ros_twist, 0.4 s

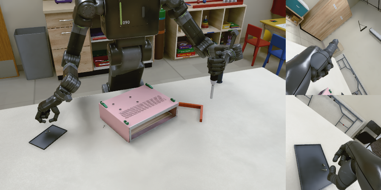R 266 -492 53, 7 -16 -99, 0 -99 16, 3, tips 17 34 106, 18 60 108, 6 44 74, -10 40 66, -21 39 59. L 469 172 360, -18 -98 0, -98 18 0, 0, tips 65 -95 80, 21 -39 75, 5 -32 67, -11 -31 66, -29 -46 76. Base. Camera 1318 -379 792, -81 28 -52, 32 95 0

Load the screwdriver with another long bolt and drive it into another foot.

right_twist: {linear: {x: -0.001, y: -0.002, z: -0.104}, angular: {x: 0.00, y: 0.00, z: -0.04}}
right_gripper: {position: 0.003}
right_thumb: {thumb_x: 0.000, thumb_y: 0.000, thumb_z: 0.000}
right_index: {index_x: 0.000, index_y: 0.000, index_z: 0.000}
right_middle: {middle_x: 0.000, middle_y: 0.000, middle_z: 0.000}
right_ring: {ring_x: 0.000, ring_y: 0.000, ring_z: 0.000}
right_little: {little_x: 0.000, little_y: 0.000, little_z: 0.000}
left_twist: {linear: {x: 0.000, y: 0.000, z: 0.000}, angular: {x: 0.00, y: 0.00, z: 0.00}}
left_gripper: {position: 0.000}
left_thumb: {thumb_x: 0.000, thumb_y: 0.000, thumb_z: 0.000}
left_index: {index_x: 0.000, index_y: 0.000, index_z: 0.000}
left_middle: {middle_x: 0.000, middle_y: 0.000, middle_z: 0.000}
left_ring: {ring_x: 0.000, ring_y: 0.000, ring_z: 0.000}
left_little: {little_x: 0.000, little_y: 0.000, little_z: 0.000}
cmd_vel: {linear: {x: 0.000, y: 0.000}, angular: {z: 0.000}}
